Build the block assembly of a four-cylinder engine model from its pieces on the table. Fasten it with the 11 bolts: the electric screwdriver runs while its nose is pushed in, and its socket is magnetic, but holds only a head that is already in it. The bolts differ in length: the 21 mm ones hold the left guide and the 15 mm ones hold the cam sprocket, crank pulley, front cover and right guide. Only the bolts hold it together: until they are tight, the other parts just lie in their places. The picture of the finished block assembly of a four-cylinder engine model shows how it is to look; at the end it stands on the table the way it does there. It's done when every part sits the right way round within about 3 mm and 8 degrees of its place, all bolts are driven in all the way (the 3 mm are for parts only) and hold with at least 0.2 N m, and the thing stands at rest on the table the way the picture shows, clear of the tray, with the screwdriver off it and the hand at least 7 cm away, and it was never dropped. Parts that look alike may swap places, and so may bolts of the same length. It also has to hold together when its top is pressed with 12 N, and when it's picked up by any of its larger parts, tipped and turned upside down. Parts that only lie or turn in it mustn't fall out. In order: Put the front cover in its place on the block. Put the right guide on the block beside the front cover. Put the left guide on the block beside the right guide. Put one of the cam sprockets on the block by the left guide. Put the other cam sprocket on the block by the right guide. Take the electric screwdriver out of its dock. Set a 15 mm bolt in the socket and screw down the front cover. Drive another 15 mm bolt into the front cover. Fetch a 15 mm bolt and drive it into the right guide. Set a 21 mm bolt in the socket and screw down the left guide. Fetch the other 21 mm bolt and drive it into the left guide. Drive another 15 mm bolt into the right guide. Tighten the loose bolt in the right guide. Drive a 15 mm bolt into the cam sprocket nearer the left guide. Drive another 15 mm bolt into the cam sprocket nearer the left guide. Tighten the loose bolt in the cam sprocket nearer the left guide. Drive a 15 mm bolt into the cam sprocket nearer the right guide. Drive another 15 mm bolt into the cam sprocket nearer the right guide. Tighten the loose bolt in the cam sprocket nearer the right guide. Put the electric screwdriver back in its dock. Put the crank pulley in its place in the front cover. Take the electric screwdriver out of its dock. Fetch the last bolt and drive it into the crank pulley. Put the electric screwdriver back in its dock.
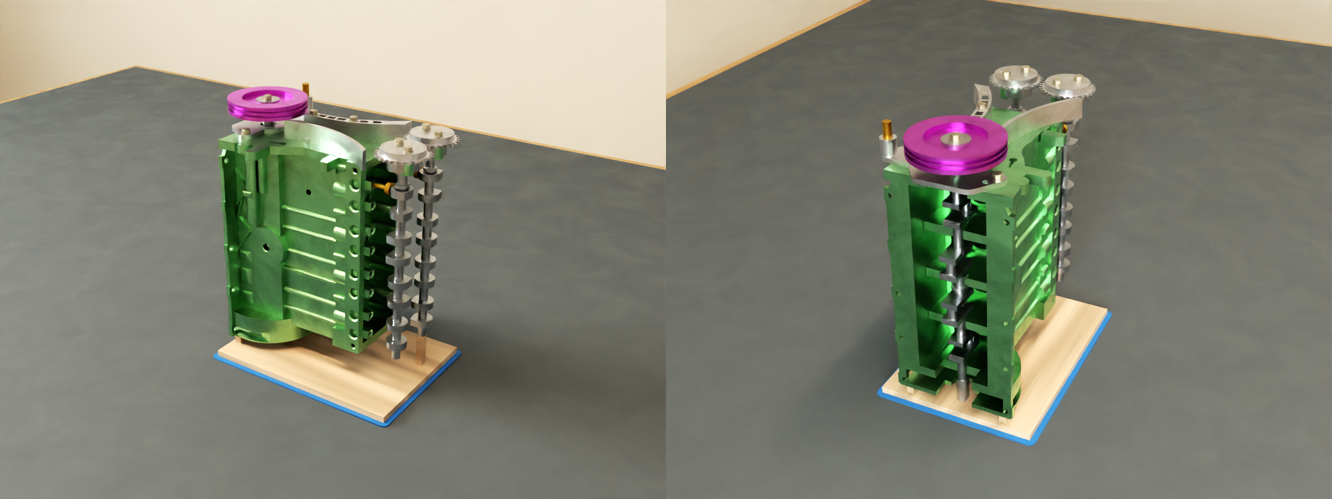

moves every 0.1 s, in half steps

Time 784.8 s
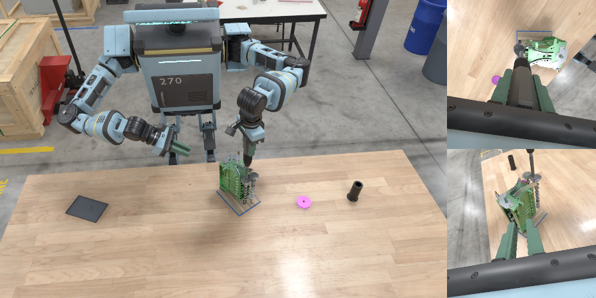C546 R468734468586550493491500400016e351721503 L522713450500600500458500591031e567673511

L500512500
hold
hold
hold
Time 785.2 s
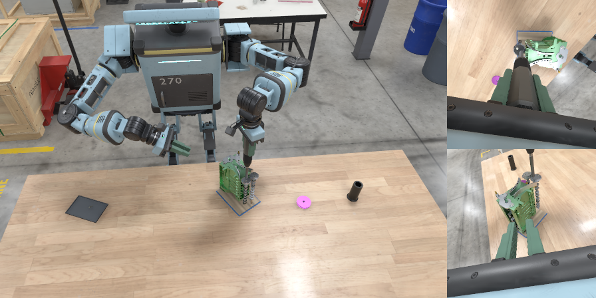C546 R468734468586550493491500400016e351721503 L522714450500600500458500591031e567673511

hold
hold
L500512500
hold
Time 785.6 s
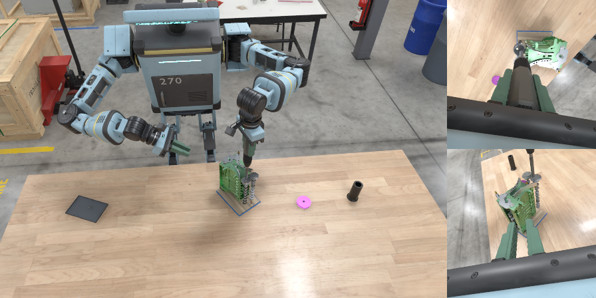C546 R468734468586550493491500400016e351721503 L522714450500600500458500591031e567673511

hold
hold
hold
hold
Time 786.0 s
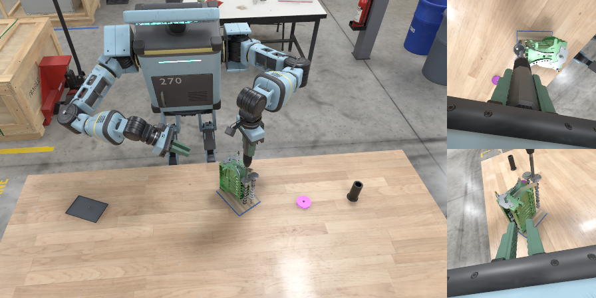C546 R468734468586550493491500400016e351721503 L522714450500600500458500591031e567673511

L501512499
hold
hold
hold
